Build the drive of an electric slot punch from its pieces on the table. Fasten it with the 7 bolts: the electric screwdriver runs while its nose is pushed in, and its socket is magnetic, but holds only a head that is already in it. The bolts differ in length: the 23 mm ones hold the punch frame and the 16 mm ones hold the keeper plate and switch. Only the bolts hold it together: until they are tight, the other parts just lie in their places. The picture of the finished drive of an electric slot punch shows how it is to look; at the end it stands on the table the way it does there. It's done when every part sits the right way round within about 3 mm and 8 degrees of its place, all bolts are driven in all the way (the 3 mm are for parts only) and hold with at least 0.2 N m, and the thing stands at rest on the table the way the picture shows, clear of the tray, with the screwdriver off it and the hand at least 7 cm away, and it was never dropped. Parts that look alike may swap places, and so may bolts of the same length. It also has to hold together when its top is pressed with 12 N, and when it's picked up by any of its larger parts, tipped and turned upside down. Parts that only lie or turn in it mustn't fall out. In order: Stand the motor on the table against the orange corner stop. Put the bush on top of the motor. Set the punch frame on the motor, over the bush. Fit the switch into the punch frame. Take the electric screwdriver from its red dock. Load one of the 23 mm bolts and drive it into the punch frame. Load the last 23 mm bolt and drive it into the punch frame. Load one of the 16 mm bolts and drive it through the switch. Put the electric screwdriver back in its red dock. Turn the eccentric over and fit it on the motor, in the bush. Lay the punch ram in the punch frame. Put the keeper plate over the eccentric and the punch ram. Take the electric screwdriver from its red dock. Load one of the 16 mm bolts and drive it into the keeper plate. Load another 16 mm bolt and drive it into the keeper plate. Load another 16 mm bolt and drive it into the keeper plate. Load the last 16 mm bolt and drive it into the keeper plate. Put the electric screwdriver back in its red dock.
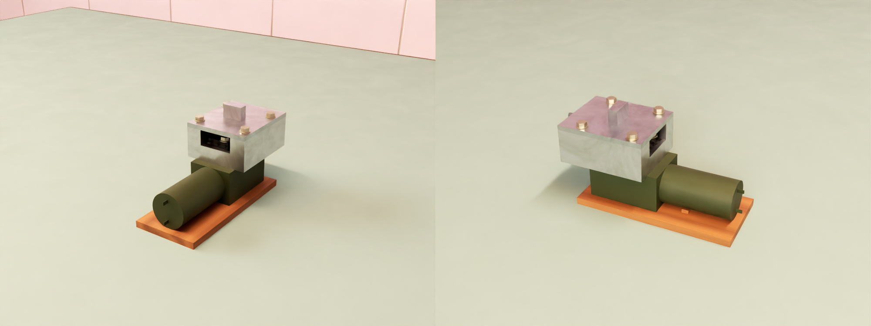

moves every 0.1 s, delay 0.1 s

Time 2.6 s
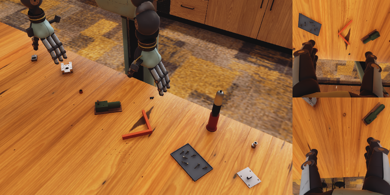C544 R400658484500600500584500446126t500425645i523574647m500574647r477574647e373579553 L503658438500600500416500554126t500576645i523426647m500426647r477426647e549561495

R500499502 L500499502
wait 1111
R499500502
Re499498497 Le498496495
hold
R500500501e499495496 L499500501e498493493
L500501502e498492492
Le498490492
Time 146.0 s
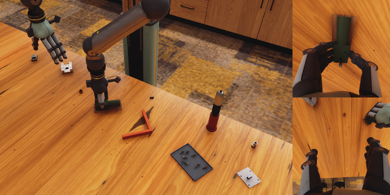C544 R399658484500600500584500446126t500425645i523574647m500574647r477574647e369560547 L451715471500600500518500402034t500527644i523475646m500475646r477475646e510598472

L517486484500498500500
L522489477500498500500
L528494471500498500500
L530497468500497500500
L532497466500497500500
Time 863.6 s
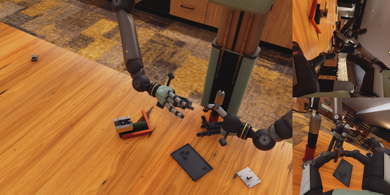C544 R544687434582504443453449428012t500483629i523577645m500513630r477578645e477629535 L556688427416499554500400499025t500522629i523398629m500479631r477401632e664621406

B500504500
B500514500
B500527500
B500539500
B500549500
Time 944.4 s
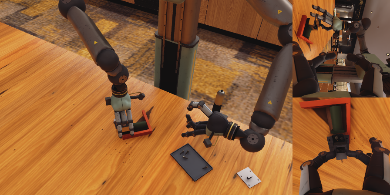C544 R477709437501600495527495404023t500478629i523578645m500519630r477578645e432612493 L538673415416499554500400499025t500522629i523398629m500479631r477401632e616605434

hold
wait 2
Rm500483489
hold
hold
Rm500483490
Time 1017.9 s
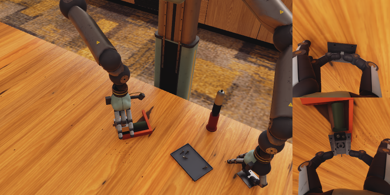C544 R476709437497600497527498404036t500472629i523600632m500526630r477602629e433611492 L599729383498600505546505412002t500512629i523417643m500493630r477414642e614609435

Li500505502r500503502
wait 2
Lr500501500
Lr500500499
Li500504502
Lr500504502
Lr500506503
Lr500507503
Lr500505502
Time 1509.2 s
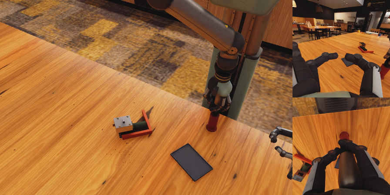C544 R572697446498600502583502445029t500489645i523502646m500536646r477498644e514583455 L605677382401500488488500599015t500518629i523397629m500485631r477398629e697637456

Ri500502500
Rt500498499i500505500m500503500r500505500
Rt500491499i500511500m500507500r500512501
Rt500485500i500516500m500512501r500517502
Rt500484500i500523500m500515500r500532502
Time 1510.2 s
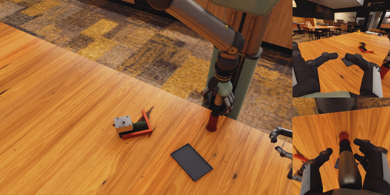C544 R573696446499600502584502445077t500464645i523540645m500559647r477542645e513583455 L605677382401500488488500599015t500518629i523397629m500485631r477398629e697637456

Ri500498501r500496501
Rm500498500
Rm500497500
Rm500497500
Rm500497500
Rm500497500
Rm500497500
Rm500497500
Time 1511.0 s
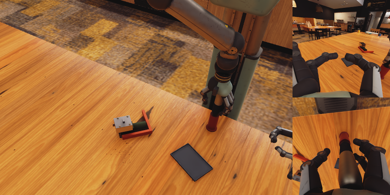C544 R573697446499600502584502445075t500461645i523539646m500554646r477538646e513583455 L605677382401500488488500599015t500518629i523397629m500485631r477398629e697637456

Rm500499500
Rm500497500
R500497501t500498500i500501500m500494500r500501500
R500491501m500490500
R499486502m500488500
R499479501r500501500
R499473500
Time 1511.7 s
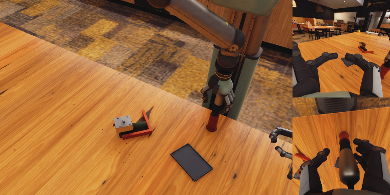C544 R572692446499600502584502445066t500459645i523539646m500543646r477539646e512579455 L605677382401500488488500599015t500518629i523397629m500485631r477398629e697637456

R500467501
R501462501
R501464501e500474500
R501470501 Le499500498
R501479501
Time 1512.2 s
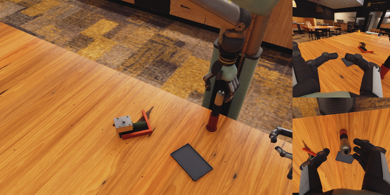C544 R573674446499600501584502445063t500459645i523539646m500540646r477539646e510567455 L605677381401500488488500599015t500518629i523397629m500485631r477398629e696636455

R500486502
R499490501
hold
hold
hold
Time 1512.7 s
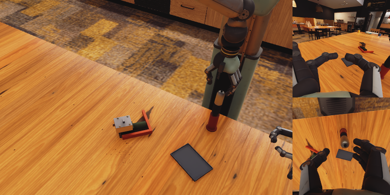C544 R573669446499600502584502445063t500459645i523539646m500540646r477539646e509565456 L605677382401500488488500599015t500518629i523397629m500485631r477398629e697637456

hold
hold
hold
hold
hold
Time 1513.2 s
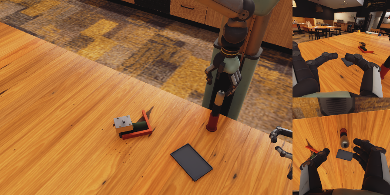C544 R573669446499600502584502445063t500459645i523539646m500540646r477539646e509565456 L605677382401500488488500599015t500518629i523397629m500485631r477398629e697637456

hold
hold
hold
hold
hold
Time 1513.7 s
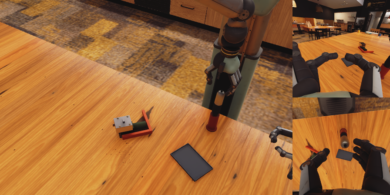C544 R573669446499600502584502445063t500459645i523539646m500540646r477539646e509565456 L605677382401500488488500599015t500518629i523397629m500485631r477398629e697637456

done
